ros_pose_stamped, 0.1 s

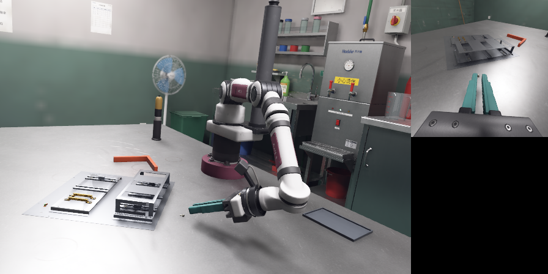R 300 276 33, 42 -81 -40, -89 -46 0, 10. Camera 711 862 376, -57 -79 -22, -82 56 10
pose: {position: {x: 0.3002, y: 0.2757, z: 0.0332}, orientation: {x: 0.716, y: -0.435, z: 0.467, w: 0.282}}
gripper: {position: 0.0100}

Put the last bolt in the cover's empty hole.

pose: {position: {x: 0.3008, y: 0.2731, z: 0.0268}, orientation: {x: 0.709, y: -0.430, z: 0.478, w: 0.289}}
